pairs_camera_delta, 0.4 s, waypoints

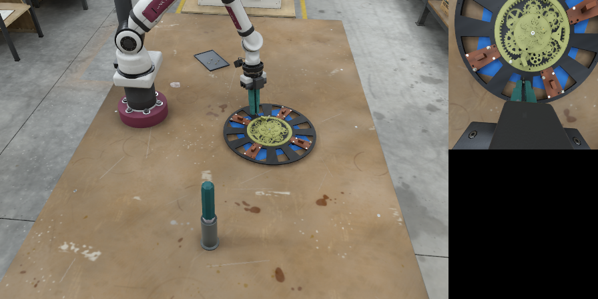R 107 -138 1276, 8 82 57, -87 34 -36, 6. Camera 1563, 0 -72 -69

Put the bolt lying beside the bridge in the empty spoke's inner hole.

position x=-1 y=-14 z=-25 rotation rx=-3.2 ry=-6.1 rz=-3.9 grip=-6
